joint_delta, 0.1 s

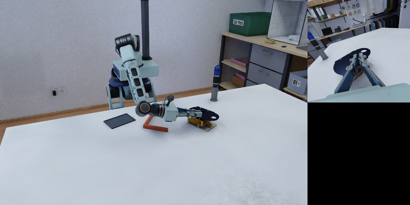R joints 22 74 17 72 67 72 38, 646 154 85, 16 97 -20, 99 -16 0, 6. Torso joints 315. Base. Camera 1581 -430 663, -85 32 -43, 35 93 -1

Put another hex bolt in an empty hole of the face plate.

R500499500501500499497494 B500500500
